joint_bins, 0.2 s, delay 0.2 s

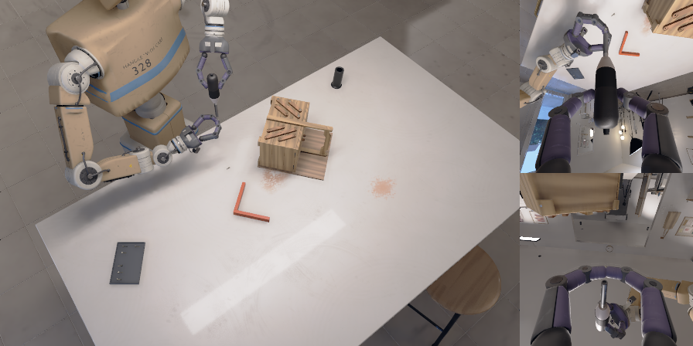R joints 29 39 -83 105 25 19 -52, 361 -11 969, 44 87 21, -89 45 -1, 0, tips 0 -7 130, 0 5 131. L joints 120 20 -83 118 -61 6 47, 358 -14 1144, 28 -55 -78, 89 46 -1, 28, tips 0 22 145, 0 -23 146. Torso joints 507. Base. Camera 996 -780 2135, -28 47 -84, 85 52 0

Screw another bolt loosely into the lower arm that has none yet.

128 128 128 128 128 128 128 0 128 128 128 128 128 128 124 130 127 122 132 135 110 26 128 128 128 128 128 128 128 128 128 128
